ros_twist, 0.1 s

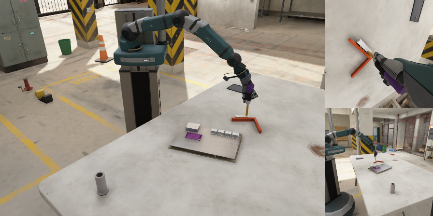R 369 707 151, 76 40 -51, -65 40 -64, 0, tips 72 92 79, 22 54 86, 5 43 73. Base. Camera 1692 394 815, -87 -12 -48, -11 99 -4

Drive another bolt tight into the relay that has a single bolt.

twist: {linear: {x: 0.003, y: 0.007, z: -0.013}, angular: {x: 0.00, y: 0.00, z: 0.00}}
gripper: {position: 0.000}
thumb: {thumb_x: 0.000, thumb_y: 0.000, thumb_z: 0.000}
index: {index_x: 0.000, index_y: 0.000, index_z: 0.000}
middle: {middle_x: 0.000, middle_y: 0.000, middle_z: 0.000}
cmd_vel: {linear: {x: 0.000, y: 0.000}, angular: {z: 0.00}}
